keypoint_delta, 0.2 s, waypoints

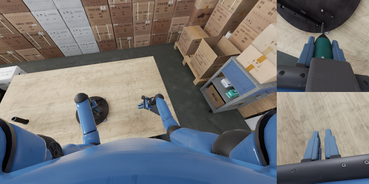R 10 901 364, -69 73 -1, -2 0 100, 14. L -351 810 290, 0 100 0, 86 0 52, 36. Base. Camera 993, 0 87 50, 100 0 0

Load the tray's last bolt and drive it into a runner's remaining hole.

R500500500 L500502500492501495508501505 B500500500
